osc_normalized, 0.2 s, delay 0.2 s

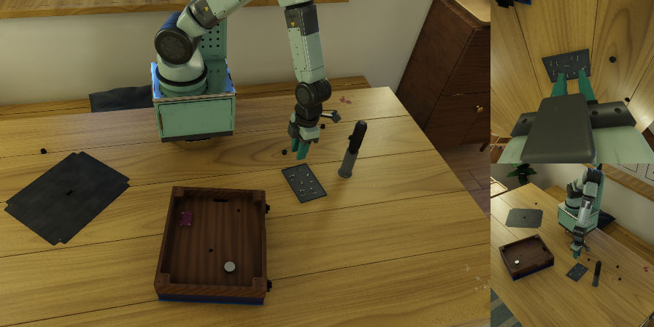R 282 291 136, 1 -3 -100, -99 -17 0, 25. Camera 1063 -76 973, -66 17 -73, 20 98 5

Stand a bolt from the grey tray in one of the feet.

[-0.023, 0.023, -0.147, -0.006, 0.006, -0.021, 0.46]
